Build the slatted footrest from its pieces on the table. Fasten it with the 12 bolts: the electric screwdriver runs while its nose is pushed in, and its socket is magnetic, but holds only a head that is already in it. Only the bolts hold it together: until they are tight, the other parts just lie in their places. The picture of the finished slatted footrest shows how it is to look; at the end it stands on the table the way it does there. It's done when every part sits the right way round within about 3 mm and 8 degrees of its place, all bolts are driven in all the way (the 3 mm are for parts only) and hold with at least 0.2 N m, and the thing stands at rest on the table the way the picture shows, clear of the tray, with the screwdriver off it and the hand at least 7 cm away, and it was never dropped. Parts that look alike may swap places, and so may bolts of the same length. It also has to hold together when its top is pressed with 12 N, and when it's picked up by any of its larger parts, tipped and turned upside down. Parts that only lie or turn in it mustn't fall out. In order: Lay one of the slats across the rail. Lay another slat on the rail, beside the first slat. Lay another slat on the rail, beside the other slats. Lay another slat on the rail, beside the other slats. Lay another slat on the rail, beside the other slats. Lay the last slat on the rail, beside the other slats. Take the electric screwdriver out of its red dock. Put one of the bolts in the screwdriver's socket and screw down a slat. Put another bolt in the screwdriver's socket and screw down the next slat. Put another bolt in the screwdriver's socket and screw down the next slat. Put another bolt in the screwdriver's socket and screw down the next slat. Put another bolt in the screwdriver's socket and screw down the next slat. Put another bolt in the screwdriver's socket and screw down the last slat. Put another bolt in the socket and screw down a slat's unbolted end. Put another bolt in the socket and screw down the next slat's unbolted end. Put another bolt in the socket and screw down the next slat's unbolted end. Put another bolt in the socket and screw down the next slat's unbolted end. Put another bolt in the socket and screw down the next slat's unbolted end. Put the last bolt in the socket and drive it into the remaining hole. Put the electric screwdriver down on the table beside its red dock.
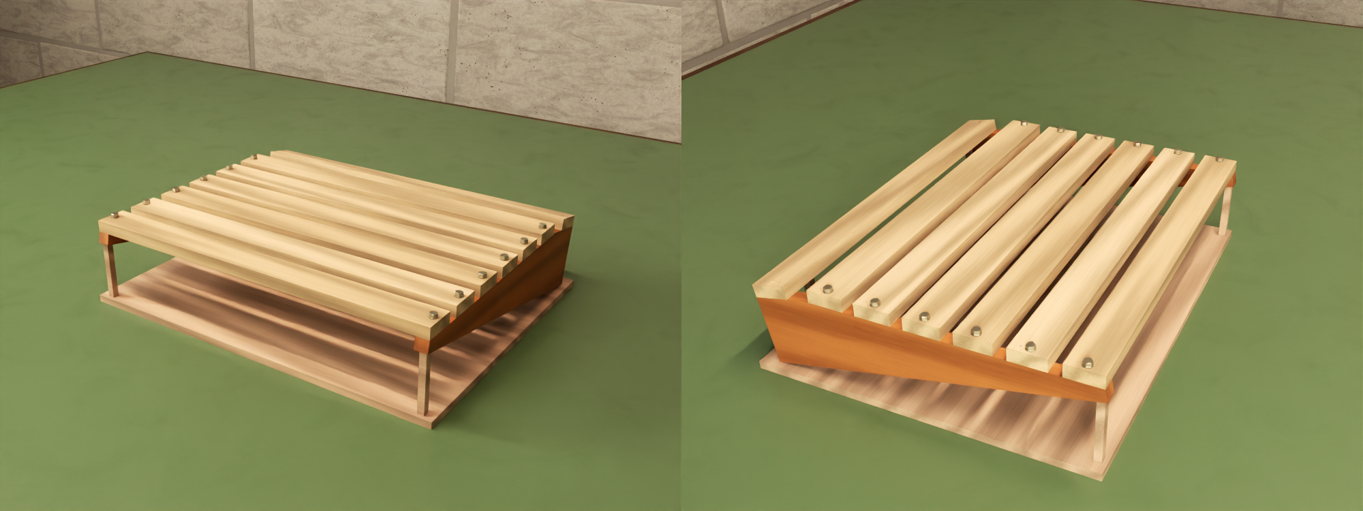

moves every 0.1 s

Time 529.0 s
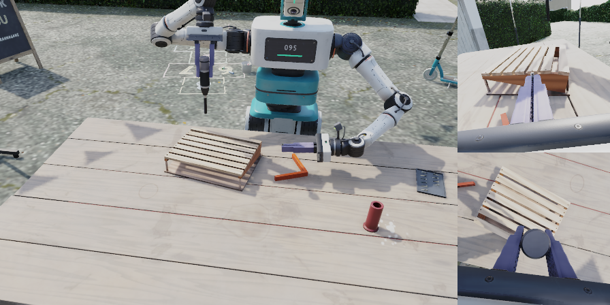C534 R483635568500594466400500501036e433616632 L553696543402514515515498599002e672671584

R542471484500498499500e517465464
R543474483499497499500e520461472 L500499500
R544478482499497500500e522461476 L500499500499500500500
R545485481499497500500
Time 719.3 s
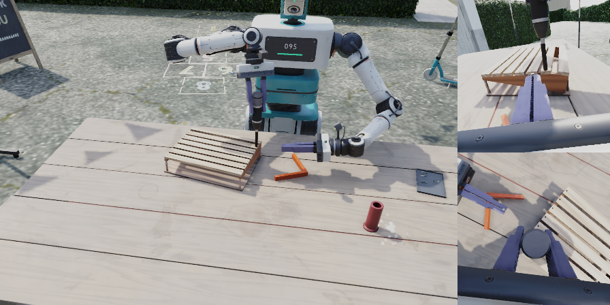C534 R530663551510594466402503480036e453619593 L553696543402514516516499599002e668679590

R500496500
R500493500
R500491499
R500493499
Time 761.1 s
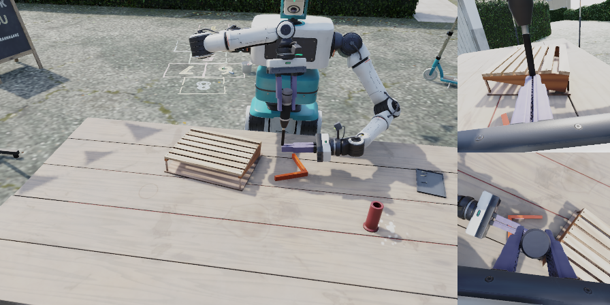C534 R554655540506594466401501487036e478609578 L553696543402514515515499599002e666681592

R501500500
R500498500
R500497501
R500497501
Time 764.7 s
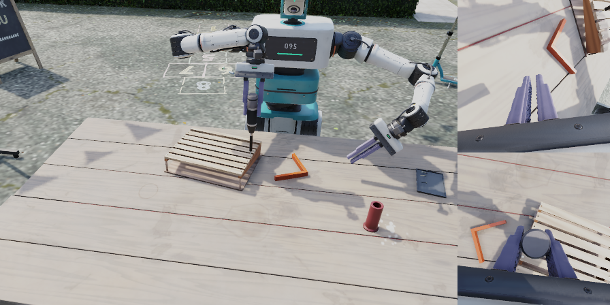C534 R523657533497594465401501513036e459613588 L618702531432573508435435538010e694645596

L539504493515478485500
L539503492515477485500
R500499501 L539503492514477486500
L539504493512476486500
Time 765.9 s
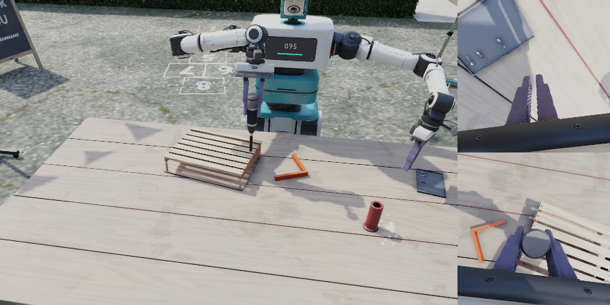C534 R523657534497594465401501513036e459613588 L668706523480598497438485423010e698636599

L535502495505472488500
L533505496504474489500e497499493
L528512496504478491500
L519516497503485494500
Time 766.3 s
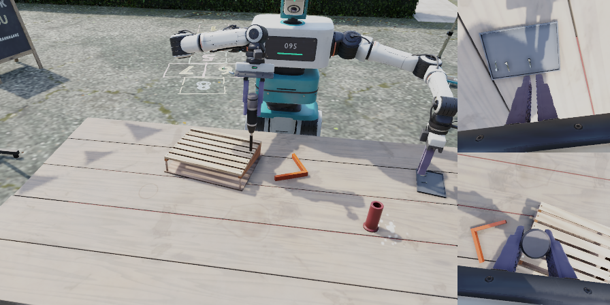C534 R523657534497594465401501513036e459613588 L681709521495600499469498405010e696636596

R500499500 L509516499501493497500
L502510500
hold
L500501500
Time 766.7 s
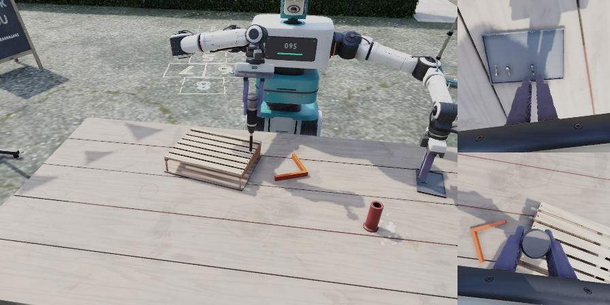C534 R523657534497594465401501513036e459613588 L682713521497600500472499404010e696638595

hold
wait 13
R500499501
R500501502
R501502503
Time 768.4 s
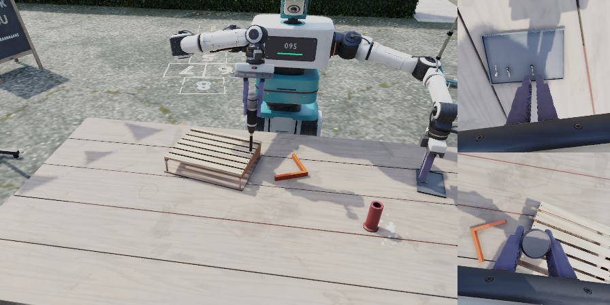C534 R523657534497594465401501513036e459613588 L682713521497600499472499404010e696638595

R501503503
R501503503
R500503501
R500502500
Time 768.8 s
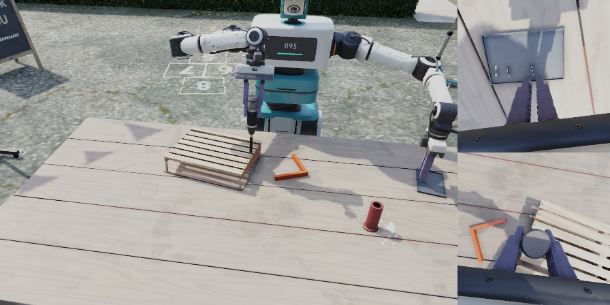C534 R523659535496594465401501513036e459614588 L682713521497600499472499404010e696638595

R501500501
R501499502
R499499501
R499499499
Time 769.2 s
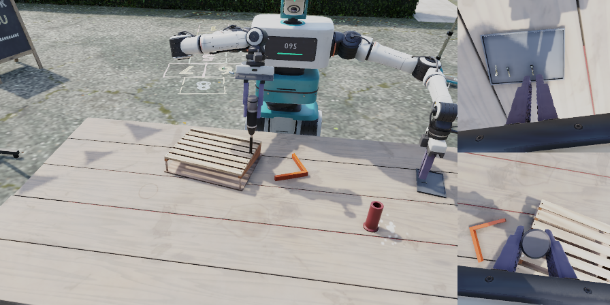C534 R523659535496594465401501513036e459614589 L682713521497600499472499404010e696638595

R501499499
R502499500
R500499502
R498499501
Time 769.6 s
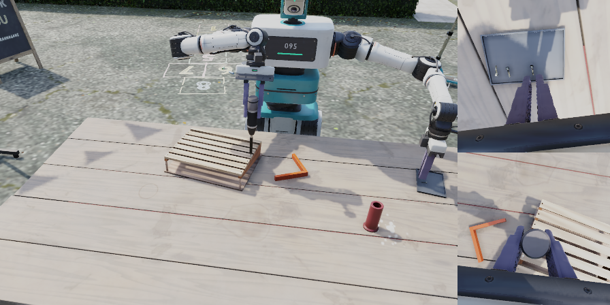C534 R523659535496594465401501513036e459614588 L682713521497600499472499404010e696638595

R500499499
hold
R501500501
R500500503
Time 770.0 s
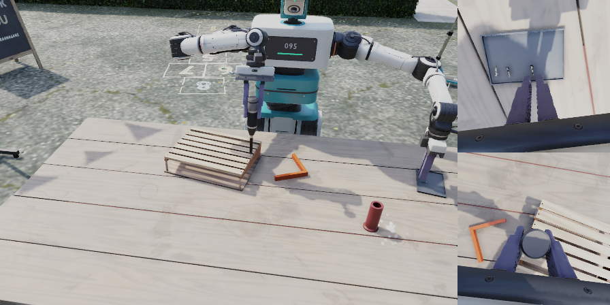C534 R523660535496594465401501513036e459614588 L682713521497600499472499404010e696638595

hold
R500500499
R500501499
R500502500
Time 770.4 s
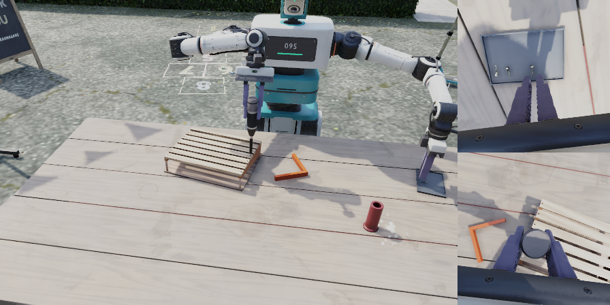C534 R523661535497594465401501513036e459615588 L682713521497600499472499404010e696638595

R500503500
R500504500
R500504501
R500499500
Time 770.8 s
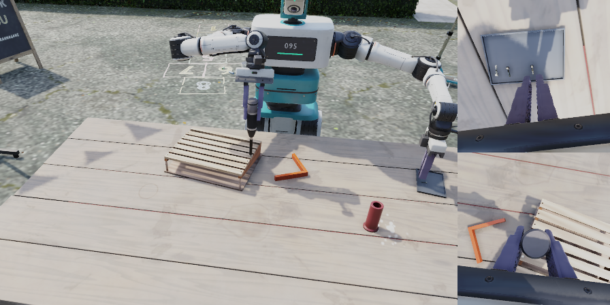C534 R523662535496593464401501513036e458615589 L682713521497600499472499404010e696638595

hold
hold
hold
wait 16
R500500500
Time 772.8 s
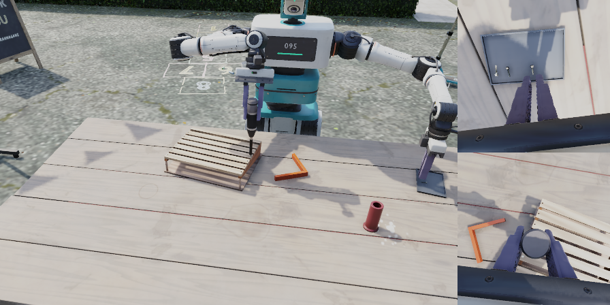C534 R523662535497594465401501513036e459615588 L682713521497600499472499404010e696638595

R500502498
R501504499
R503505501
R502504503
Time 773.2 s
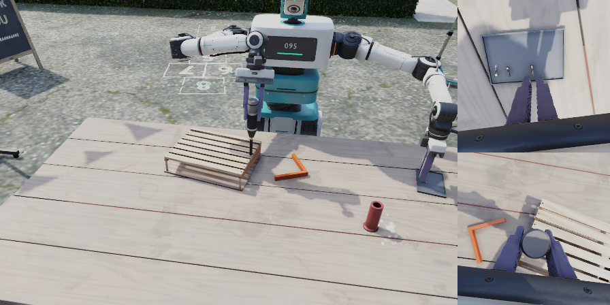C534 R523662535496594465401501514036e459616588 L682713521497600499472499404010e696638595

R500504503
R497504502
R497505499
hold
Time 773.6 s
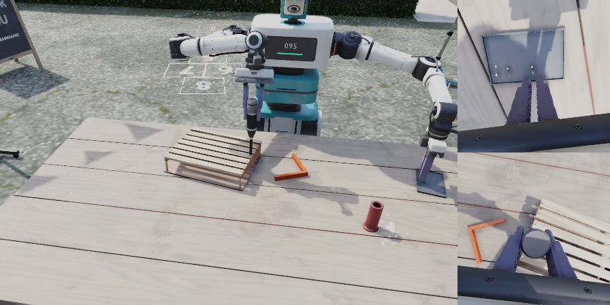C534 R523662535497593464401502513036e458616589 L682713521497600499472499404010e696638595

R500505499
R501505500
hold
hold
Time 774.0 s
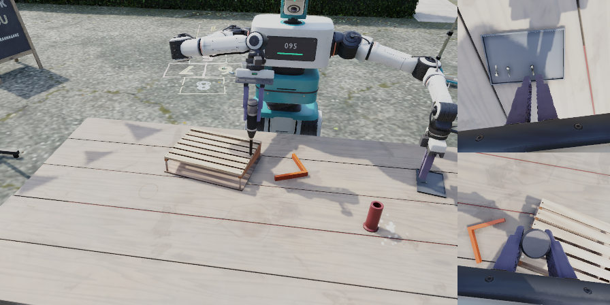C534 R523663535496593465401501513036e458616588 L682713521497600499472499404010e696638595

hold
hold
Re500508499
hold
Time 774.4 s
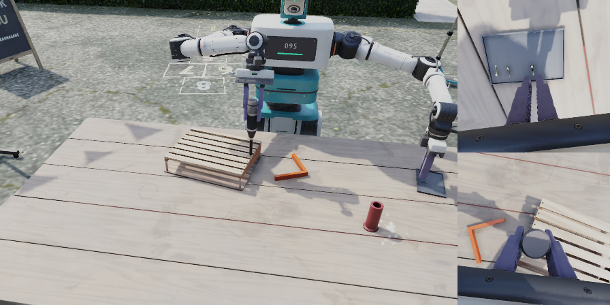C534 R523663535496593465401501513036e459617588 L682713521497600499472499404010e696638595

L501502499
L502506499500501500500
L502510500500503500500
R500505500 L503512499500503500500
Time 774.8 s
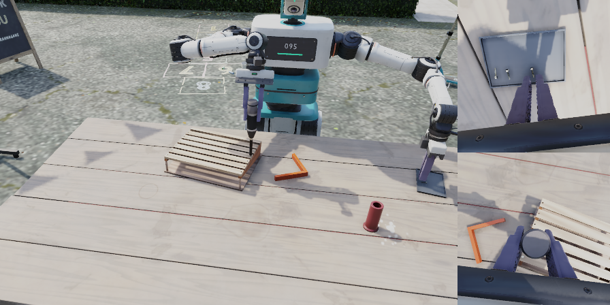C534 R523663535496593465401501513036e459618588 L683714521497600499471499404010e695639595

L502511499
R500505500 L501509499
L500507500
L500506500
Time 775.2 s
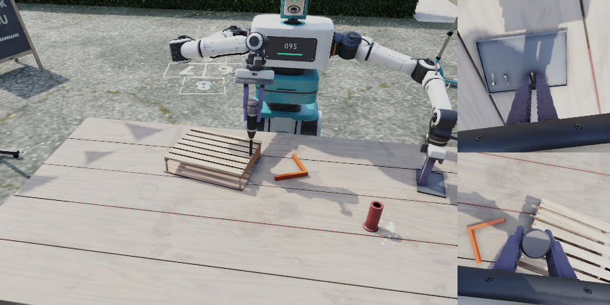C534 R523663535496593465401501513036e459618588 L684719521497600500469499405010e695640594

L500504500
hold
R500505500 L500502499500501500491
hold
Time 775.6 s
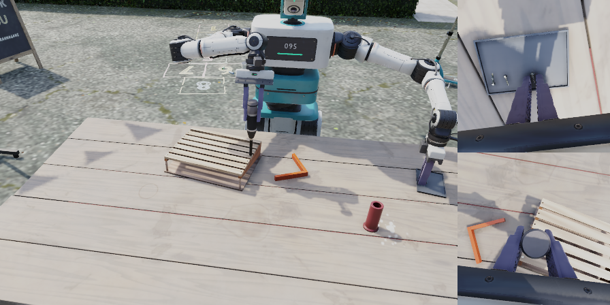C534 R523663535496593465401501513036e459618588 L684719521497600499469499405010e695640594

hold
R500505500
L499502498500500500500
R500505500
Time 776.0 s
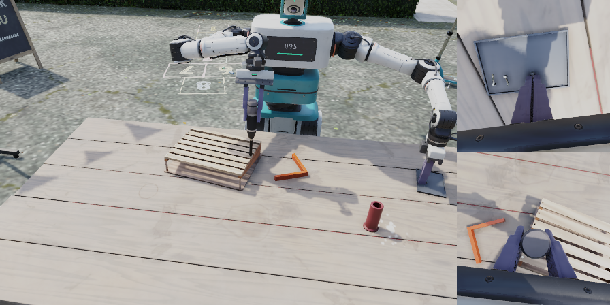C534 R523663535496593464401501513036e459618588 L684719521497600500468499405001e695640594

R500506500
hold
hold
hold
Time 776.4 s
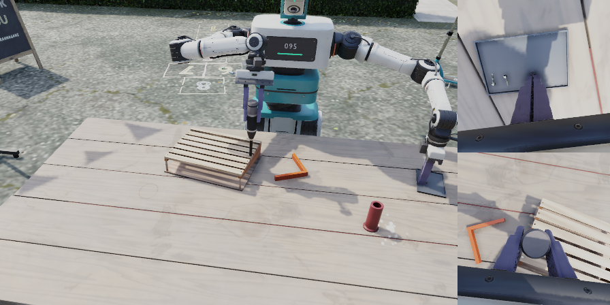C534 R523664535496593464401501513036e459618588 L684719521497600500468499405002e695640594

hold
hold
hold
L500501500
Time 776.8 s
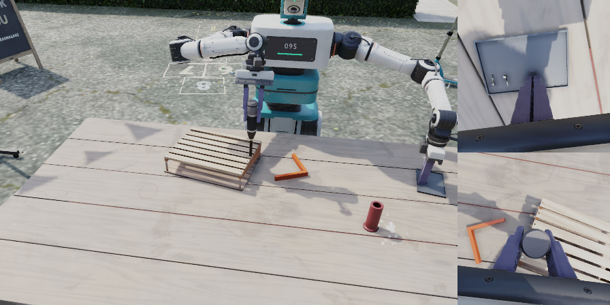C534 R523664535496593464401501513036e458618588 L684719521497600500468499405002e695640594

R500505500 L500496500
L499488500
R500505500 L495476501499503501500
L488471502498508504500
